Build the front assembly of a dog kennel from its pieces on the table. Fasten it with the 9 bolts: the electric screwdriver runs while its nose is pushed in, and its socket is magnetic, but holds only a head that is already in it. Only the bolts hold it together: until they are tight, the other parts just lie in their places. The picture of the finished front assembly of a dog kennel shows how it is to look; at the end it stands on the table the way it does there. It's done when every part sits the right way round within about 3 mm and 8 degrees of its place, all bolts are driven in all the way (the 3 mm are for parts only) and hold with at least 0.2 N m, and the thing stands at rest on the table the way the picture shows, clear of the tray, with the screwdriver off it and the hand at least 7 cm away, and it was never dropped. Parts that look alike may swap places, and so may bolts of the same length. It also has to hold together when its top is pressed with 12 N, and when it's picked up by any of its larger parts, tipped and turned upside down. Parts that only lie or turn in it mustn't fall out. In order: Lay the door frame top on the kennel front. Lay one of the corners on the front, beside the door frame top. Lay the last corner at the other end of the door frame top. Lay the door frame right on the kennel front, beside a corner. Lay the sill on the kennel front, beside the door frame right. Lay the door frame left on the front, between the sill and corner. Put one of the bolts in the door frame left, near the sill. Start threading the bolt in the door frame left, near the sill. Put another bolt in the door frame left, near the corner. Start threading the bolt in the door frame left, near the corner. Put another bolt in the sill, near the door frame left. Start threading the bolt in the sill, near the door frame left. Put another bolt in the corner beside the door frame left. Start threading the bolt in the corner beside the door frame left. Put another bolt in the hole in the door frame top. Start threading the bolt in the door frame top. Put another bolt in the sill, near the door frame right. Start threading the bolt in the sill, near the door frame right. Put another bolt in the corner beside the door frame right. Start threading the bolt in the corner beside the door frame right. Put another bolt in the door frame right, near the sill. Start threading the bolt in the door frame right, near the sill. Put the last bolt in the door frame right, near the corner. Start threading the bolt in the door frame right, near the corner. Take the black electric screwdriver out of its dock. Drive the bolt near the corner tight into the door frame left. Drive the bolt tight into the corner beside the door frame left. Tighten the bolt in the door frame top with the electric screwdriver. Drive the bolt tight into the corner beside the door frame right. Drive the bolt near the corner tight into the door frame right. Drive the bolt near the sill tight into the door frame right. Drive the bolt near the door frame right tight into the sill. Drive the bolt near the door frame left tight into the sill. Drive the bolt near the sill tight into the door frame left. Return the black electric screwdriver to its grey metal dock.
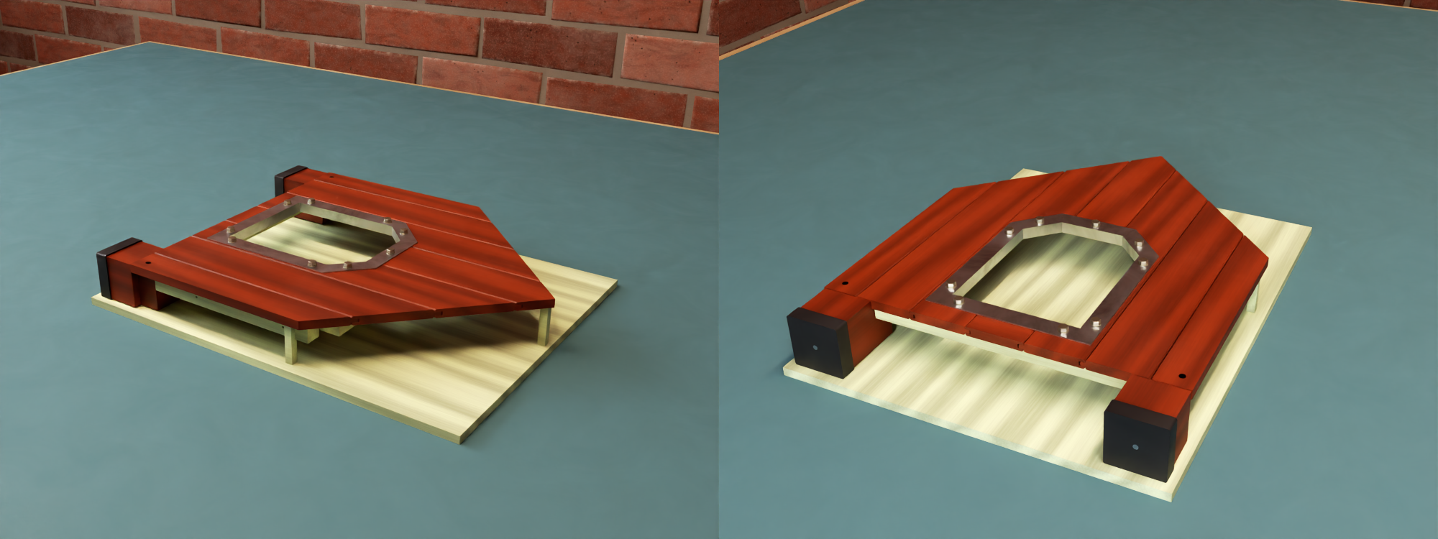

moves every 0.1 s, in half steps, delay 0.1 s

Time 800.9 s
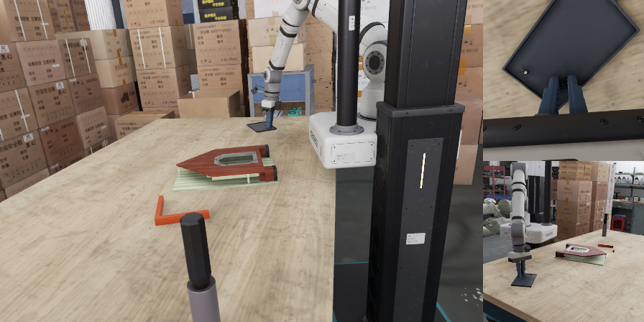C520 R525604638488599505543500590011e563474584

R501500498500500500507
R500500500500500500497
hold
hold
hold
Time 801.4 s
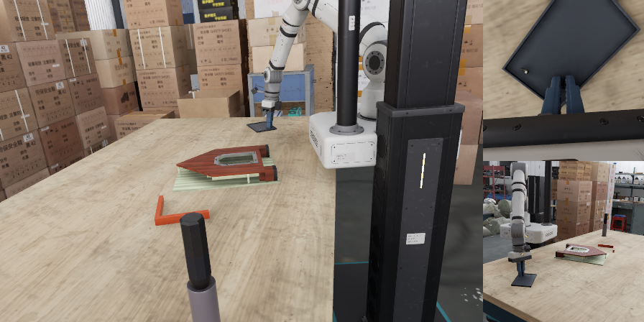C520 R525604638488599506543500590006e563474584

hold
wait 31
R500498500
R500494500
R494490501500502500500
R488490499500504500500
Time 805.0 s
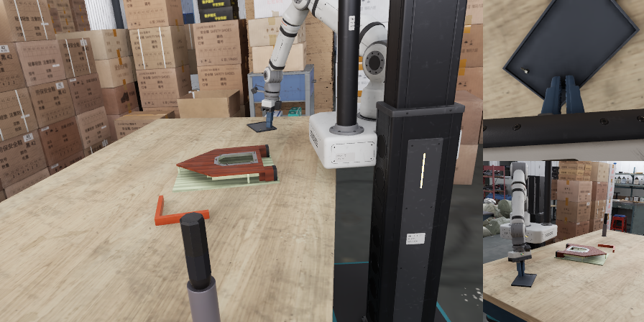C520 R525603638488599505544500590006e563474584

R484494499500506500500
R486500500500506500500
R490506500
R496508499
R498508499
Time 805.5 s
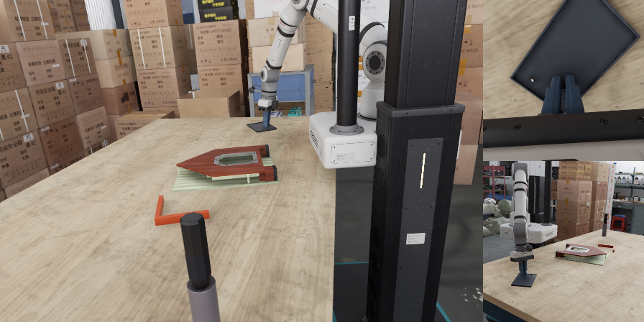C520 R522603638488599506547500588006e562474583

hold
hold
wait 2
R502498501500500500505
hold
R500500500
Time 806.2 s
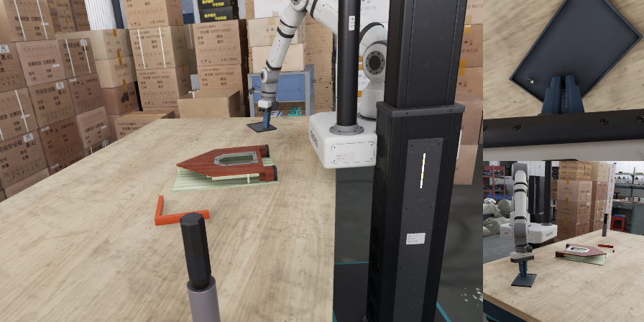C520 R522604638488599506547500588010e561475584

hold
hold
R501496498
R500492500
R500488500
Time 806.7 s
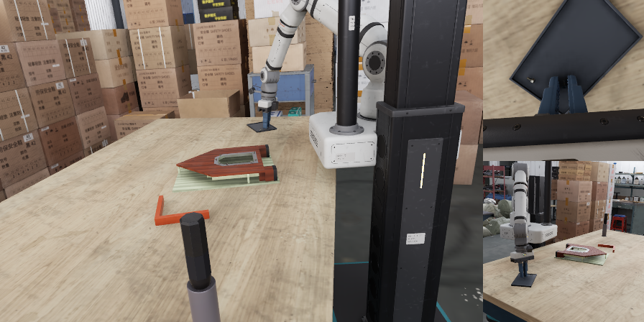C520 R522603638488599506547500588011e561475583

R500486500
R501486498
R500490500
hold
R500498500
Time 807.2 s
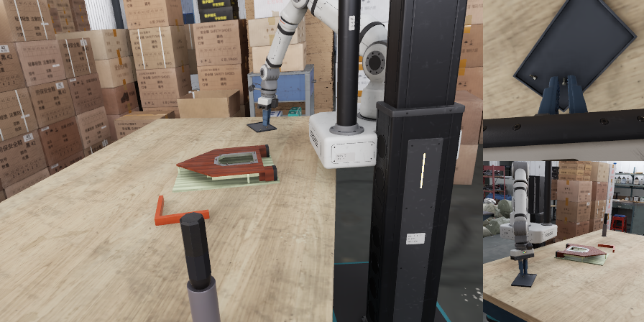C520 R522601638488599506547500588011e562473582

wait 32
R500498500
R501496498
R504494498
R508496496
R512500496
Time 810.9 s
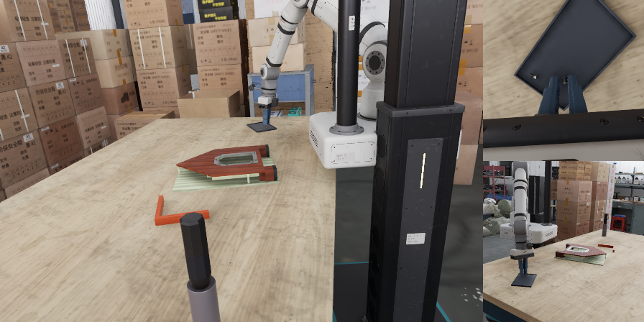C520 R522600638488599506547500588011e562472582

R513506495500498500500
R511506495
R505502496
hold
hold
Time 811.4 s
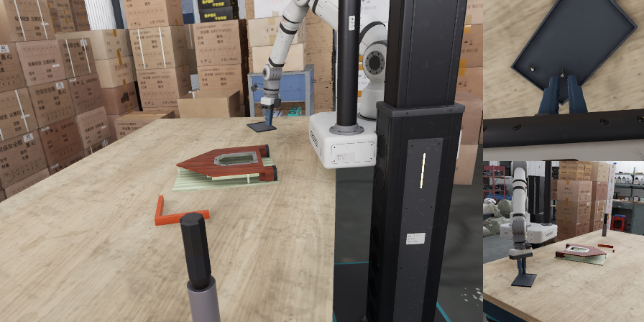C520 R525601637488599506546500589011e563471582

R500500500
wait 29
R500500500
R502506501500498500500
R503510499500496500500
R502510501
R500510500
R500508500
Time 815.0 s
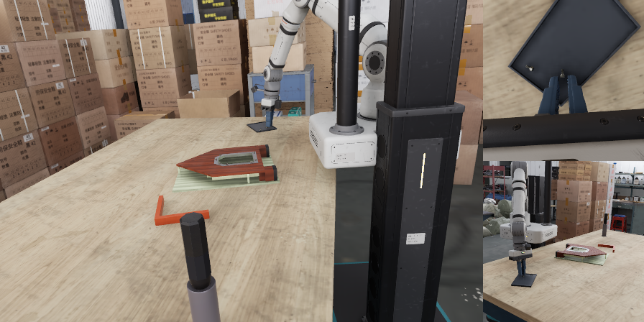C520 R525603637488599506544500590011e563473583

R500508500
R500506500
R501506498
R500500500
hold
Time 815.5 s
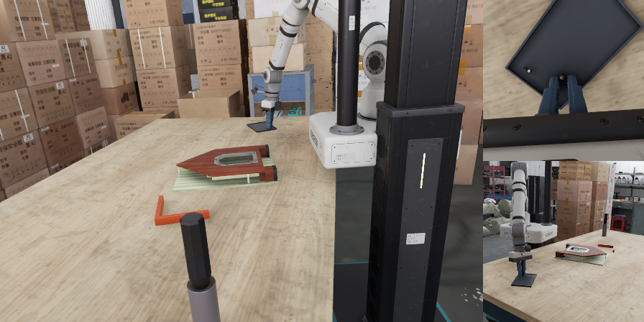C520 R525604637488599506544500590011e563474584

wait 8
R499500497500500500497
hold
hold
hold
R500500500500500500497
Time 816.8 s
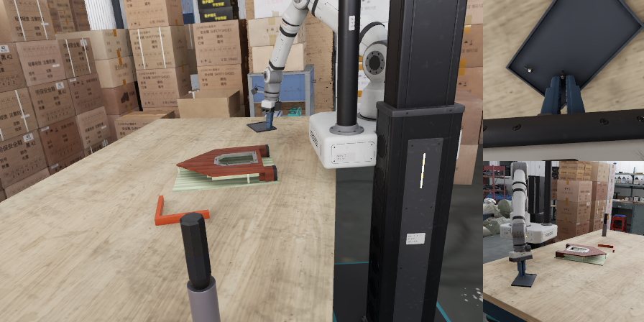C520 R525604637488599506544500590007e563474583

hold
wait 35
R500498500
R500490500
R500476500
R501460498
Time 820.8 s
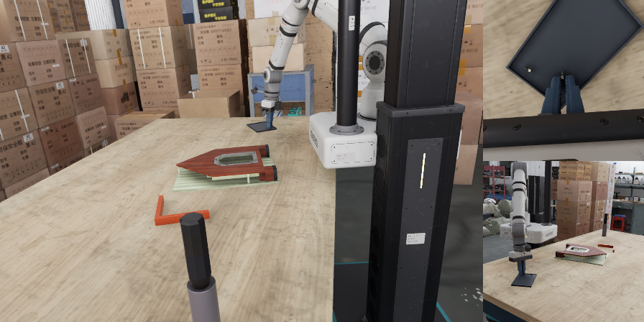C520 R525603637488599506544500590006e563472583

R499448494498502499500
R497438486496504499500
R494438469489506498500
R490448450482512498500
R482464430476518496500
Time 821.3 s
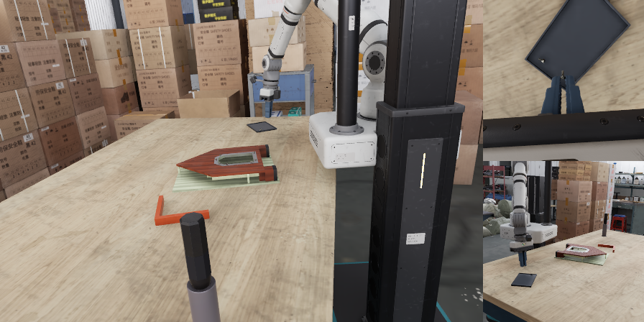C520 R525590634489599502547503588006e565464577

R476480411468522493500
R474492396463524490500
R474496388460526488500
R475496384461526486500
R476496382460526485500
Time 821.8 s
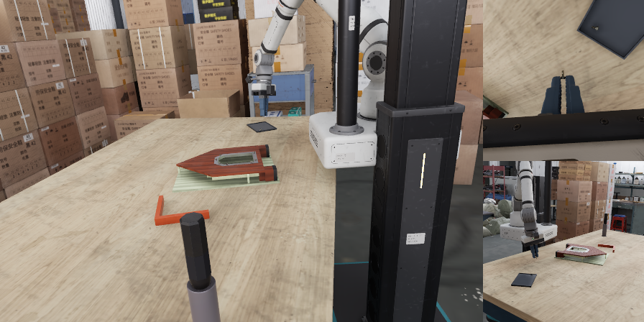C520 R518584607494596473566524571006e560461570

R479496382461524483500
R482496384460524480500
R484498385461524476500
R484498388459524475500
R484498388459522472500
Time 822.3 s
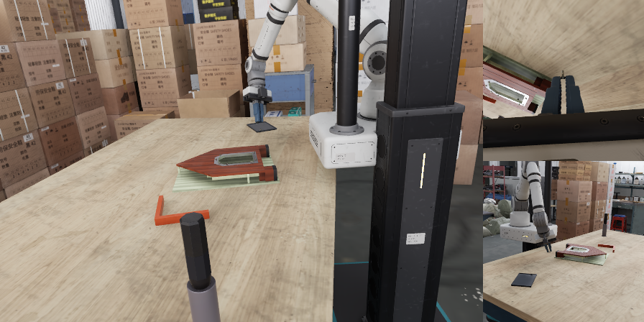C520 R513583579500584445583530547006e554463567

R486500385460520470500
R486502385460520466500
R487504390461520464500
R488508403463516465500
R491514417469512472500
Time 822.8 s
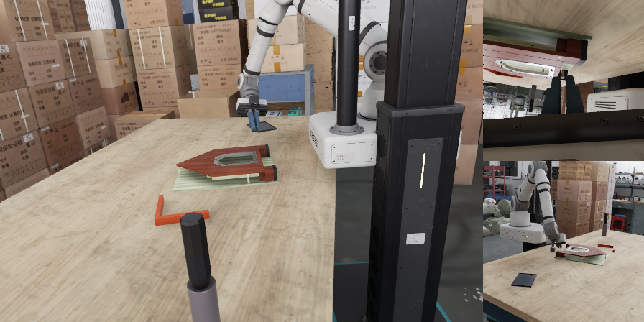C520 R509583547509555417597514519006e541473564

R492518437476510479500
R495518461486506485500
R498516482493504493500
R500508493497502498500
hold
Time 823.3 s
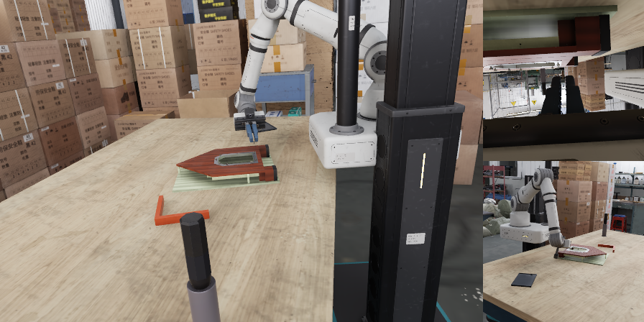C520 R507587535510540409599502512006e535481563

R500500500
hold
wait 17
R496500492
R490502483
R484504474
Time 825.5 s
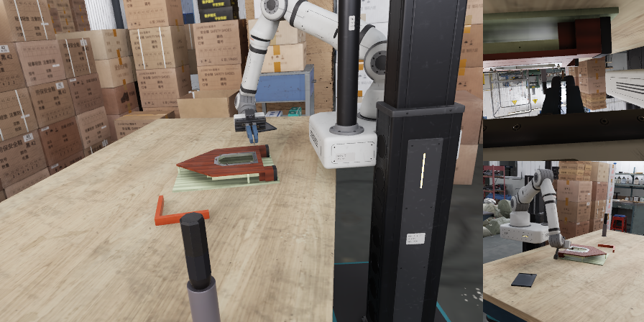C520 R507588535510540409599502512006e535481563

R482506469
R484506470
R489506473
R494506484
R497506491
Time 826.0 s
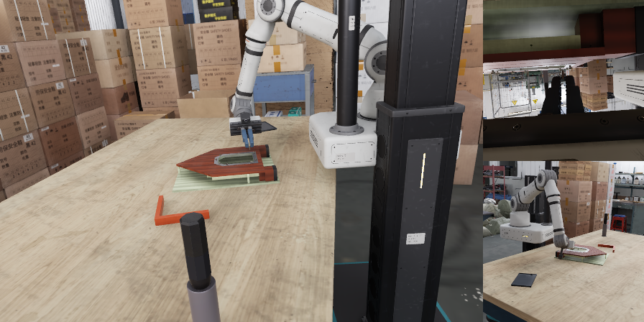C520 R503589527510540409599502512006e531482558

hold
hold
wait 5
R501502498
R501504498
R500506500
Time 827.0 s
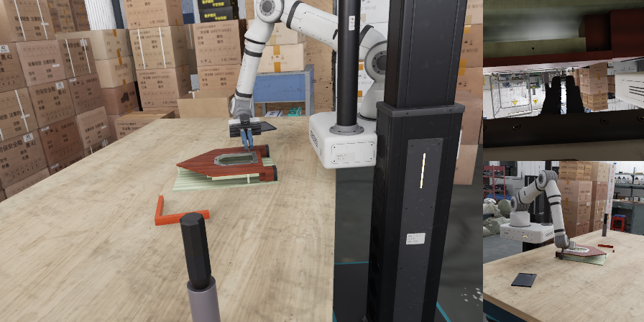C520 R503590526510540409599502512006e531483558

R500506500
R502504501
R502504501
hold
hold
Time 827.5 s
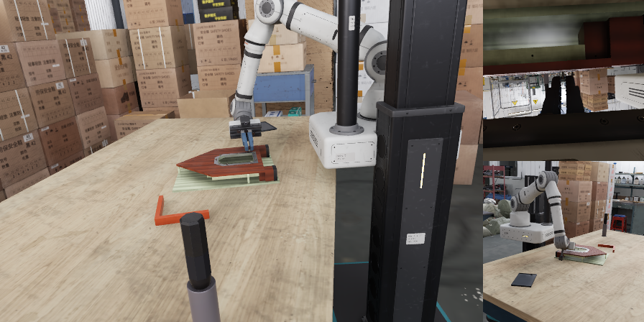C520 R503591526510540409599502512006e530484559

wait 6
R499500502
R499502502
hold
hold
hold
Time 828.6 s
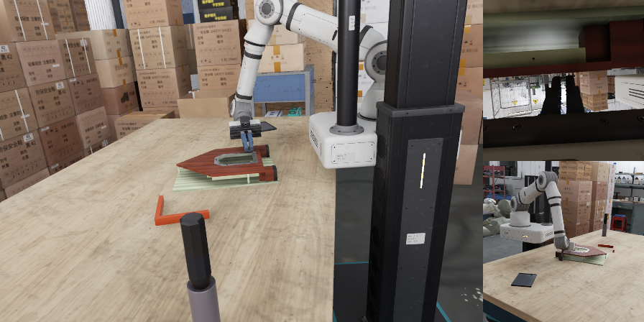C520 R503592526510540409599502512006e530484559

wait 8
R501502498
hold
hold
hold
hold
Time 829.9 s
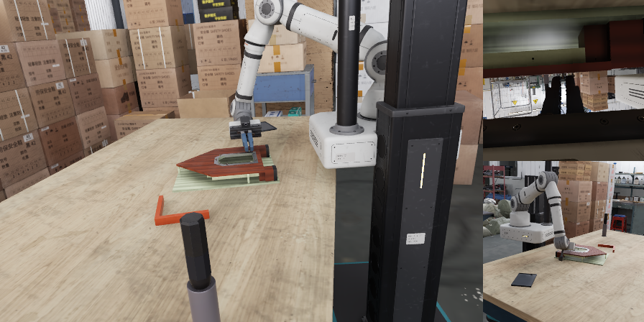C520 R503592526510540409599502512006e530484559

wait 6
R501502498
hold
R499502497
hold
hold
hold
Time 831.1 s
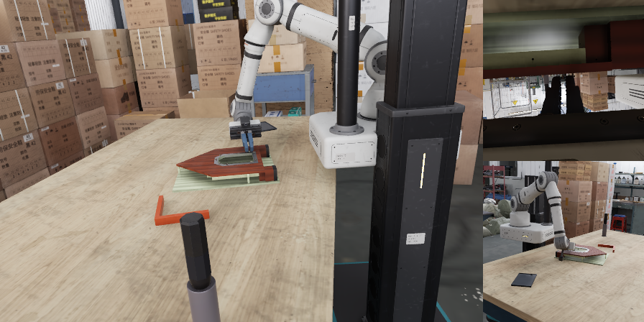C520 R503592526510540409599502512006e530484559

hold
hold
hold
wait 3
R500500500500500500505
hold
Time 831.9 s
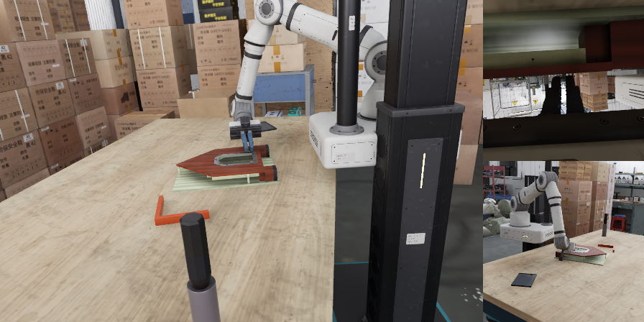C520 R503592526510540409599502512006e530484559

hold
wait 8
R501496498
R503490499501498503503
R507484497504490512500
R511484495506480526500
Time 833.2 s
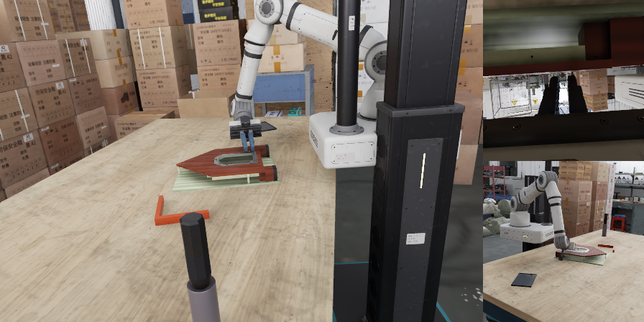C520 R503591526510540409599502512011e530483558

R514488493509468540500
R519492493511458548500
R519494493512452554500
R518496495509450554500
R516498498507446553500
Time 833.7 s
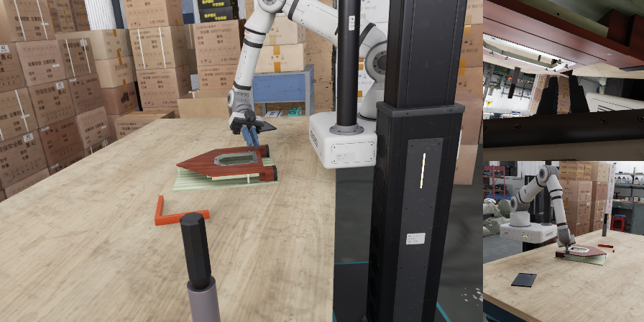C520 R507588524520553418584535543014e532474552

R516500501507444551500
R513500502505444549500
R512500503504442548500
R510500507503442546500
R508502506503440546500
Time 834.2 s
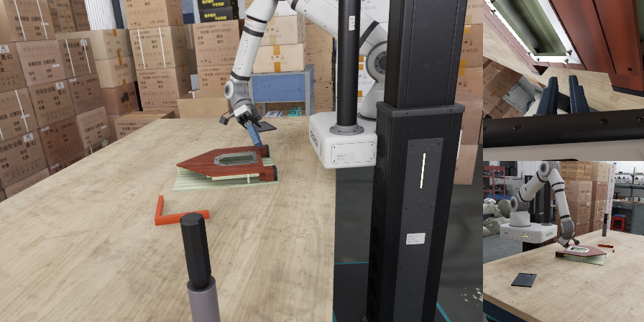C520 R511588525529569434529559575014e535466544

R507502507501438544500
R504502508501436542500
R503502507500436539500
R503502507499436538500
R500500507500434536500
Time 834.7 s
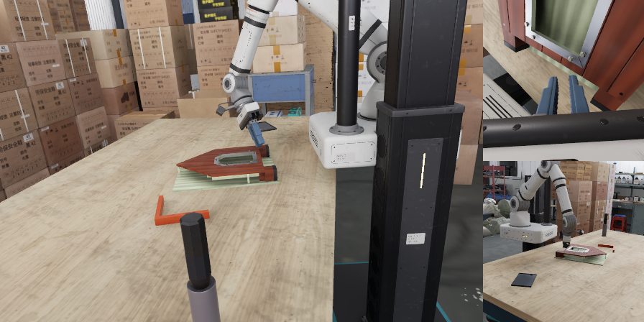C520 R512589527531583454455555570014e538459537

R498500506501432534500
R496500507499432533500
R494502506499432531500
R491502506500432529500
R489502505500430529500
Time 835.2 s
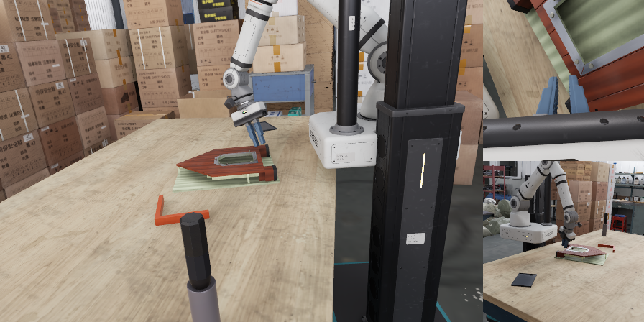C520 R511589528527592472410534525014e541455531

R491502503501430527500
R488500504500428524500
R484500502502428523500
R486502500502428523500
R485502497502428523500
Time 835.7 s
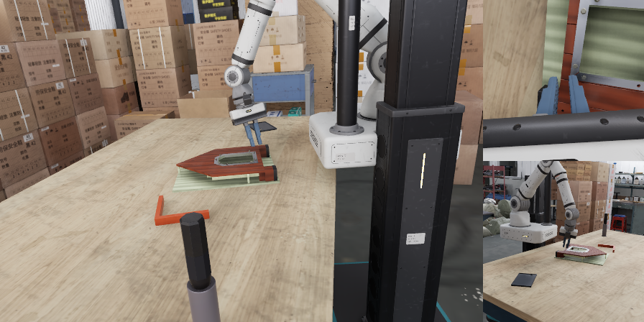C520 R508590529519597486406514469014e543452527

R484502499503428521500
R483502496504428519500
R481502492505430518500
R484504492504438515500
R486506493504448512500
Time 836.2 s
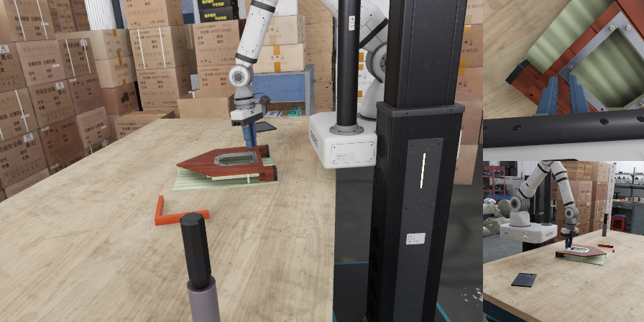C520 R504590527505600498449501414014e544450521

R491508496503466509500
R497510498502484504500
R499508497502494501500
hold
hold
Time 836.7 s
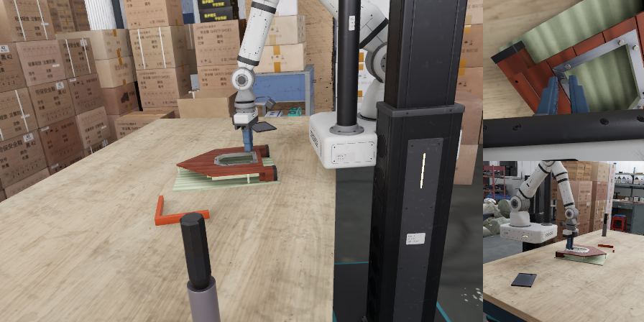C520 R502592527500600501469500405014e543451520

hold
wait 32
R502502501
R502504501
R502506501
hold
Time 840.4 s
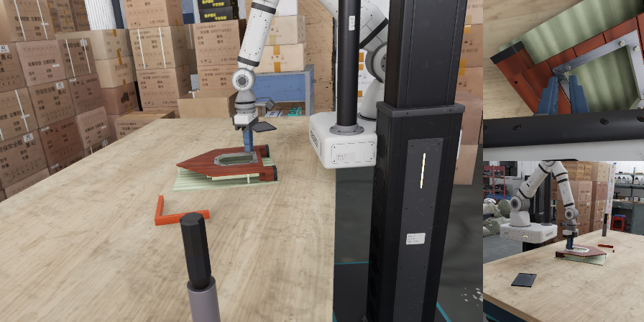C520 R502593527500600501469501405014e543451521

R500504500
hold
hold
hold
hold
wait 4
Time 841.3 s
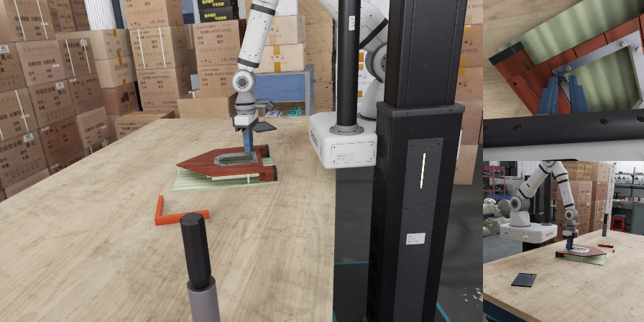C520 R502594527500600501469501405014e542451521

R502500501
R503500502
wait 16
R500500500498500499486
hold
hold
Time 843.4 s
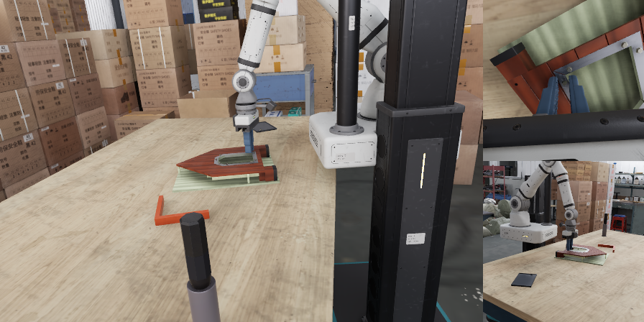C520 R503594527500600500469500405014e542452521

hold
hold
hold
hold
hold
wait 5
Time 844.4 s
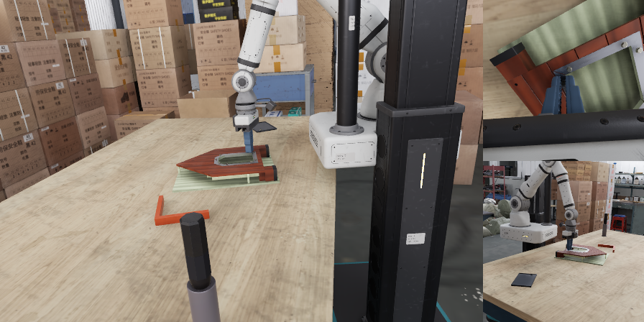C520 R503594527500600500469500405006e542452521

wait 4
R500500500506500499500
R500502500511502498500
R498502499511530498500
R500502500506572499500
R500502500500596500500
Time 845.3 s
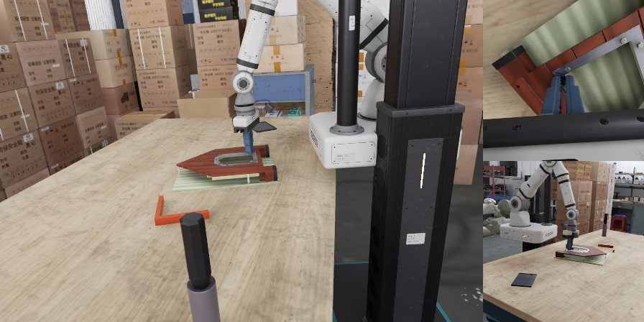C520 R503594527503600506447507415006e541452519

R499502502499604502500
R500502500500606500500
R500502500500606500500
R500502500500604500500
R500502500499604502500
